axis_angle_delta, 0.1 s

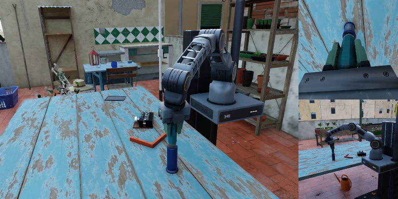R 390 -455 933, -19 2 -98, 4 100 1, 29. Base. Camera 1003 -742 1277, -90 30 -32, 32 95 -3

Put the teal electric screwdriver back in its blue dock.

position: 0.0 0.0 -0.2; rotation: -0.50 -0.83 -0.23 0.1; gripper: 0.0
base: 0.0 0.0 0.0
